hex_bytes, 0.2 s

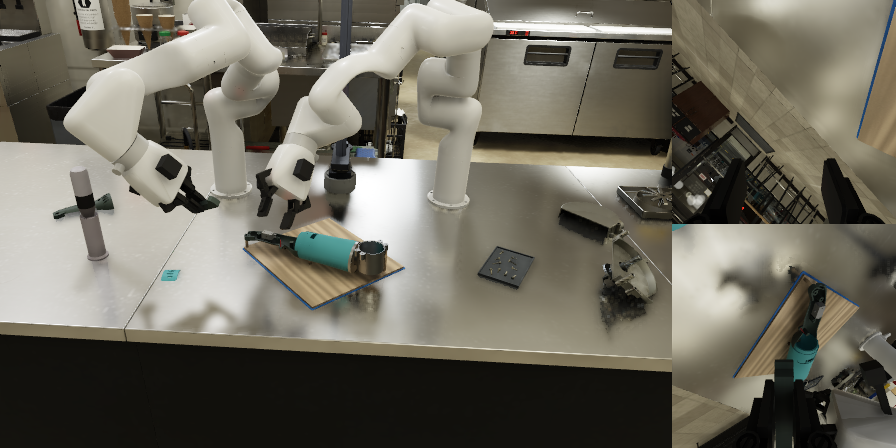R -286 480 960, 59 76 27, 22 -48 85, 12. L -113 507 963, -26 65 -71, 69 64 33, 56. Camera 674, 1 48 88, 100 -3 0

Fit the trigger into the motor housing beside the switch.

7067AA9A27777A49A8FFF8197F18108177F282B5F1
